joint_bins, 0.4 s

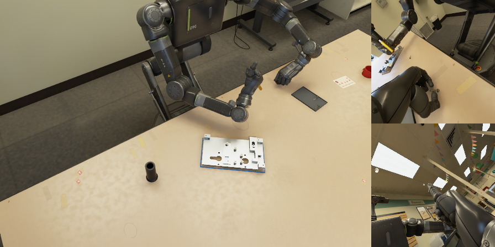R joints 37 -1 -32 61 149 -94 -15, 374 44 257, -87 29 40, 48 64 60, 0, tips 67 94 79, 22 36 73, 5 31 69, -11 27 64, -28 39 74. L joints 28 59 -34 89 99 -82 -89, 378 332 1, 0 0 -100, 18 98 0, 6, tips 18 -32 107, 18 -62 108, 6 -43 74, -10 -41 66, -22 -39 59. Torso joints 271. Base. Camera 1072 -720 1057, -54 35 -77, 54 84 0

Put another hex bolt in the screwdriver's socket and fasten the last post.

128 128 128 128 128 128 128 0 128 128 128 128 128 128 128 128 128 128 128 128 128 128 128 127 128 128 128 128 128 127 12 128 126 128 128 130 128 128 128 128 128 128 128 128 128 128 128 128 128 128
